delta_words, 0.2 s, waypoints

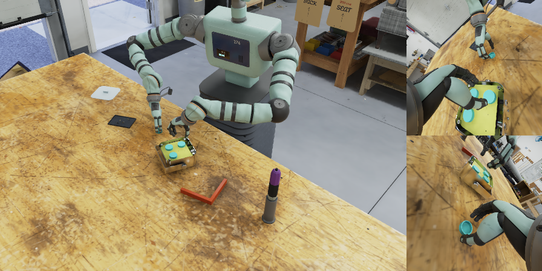R -206 999 1362, 0 100 -2, 10 -2 -99, 44, tips 13 11 105, 20 67 105, 5 68 106. L -96 921 1197, 3 100 8, 91 0 -40, 39, tips 13 -13 105, 20 -65 106, 6 -65 105. Base. Camera 1026, 0 61 79, 100 0 0

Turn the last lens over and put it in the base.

R down 11 away 1 tipaway 0 open 1t500500500i500500500 L right 0 open 1t500500500i500500500m500500500 B500500500
